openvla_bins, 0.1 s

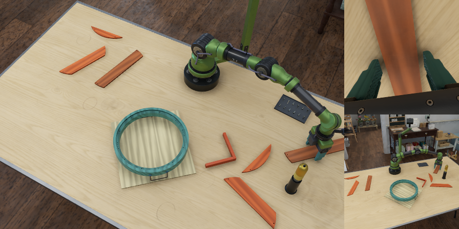R 593 148 1652, 1 57 82, 26 80 -55, 69. Camera 1468, -1 -56 -83

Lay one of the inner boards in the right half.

128 128 128 128 128 128 106
